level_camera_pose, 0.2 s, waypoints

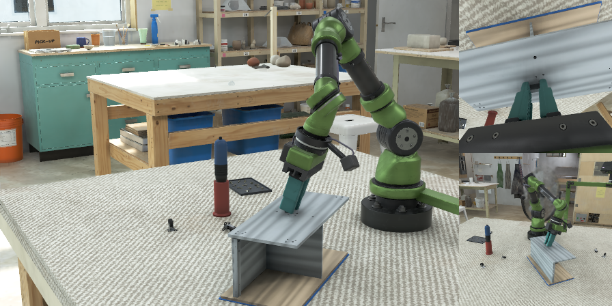R 113 393 1226, -28 95 14, -45 0 -89, 17. Camera 540, 0 23 97, 100 2 0
R528598557472595514455500411017

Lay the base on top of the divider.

R528598557472595514455500411000
